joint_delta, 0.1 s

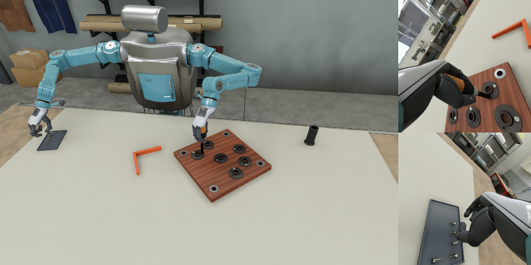R joints 79 79 -72 104 52 -55 53, 573 -464 805, 6 -2 -100, 95 -30 6, 8, tips 17 31 106, 18 64 108, 6 43 74. L joints 84 68 -60 109 69 -68 18, 581 333 886, 5 9 -99, -94 34 -2, 18, tips 16 -23 125, 24 -59 126, 6 -53 125. Torso joints 161. Base. Camera 1351 481 1550, -76 -16 -63, -18 98 -3

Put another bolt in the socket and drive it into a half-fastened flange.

R501499500499500499500501t500500500i499500500m500500500 L494501497501497506501484t504470491i496518493m500509496
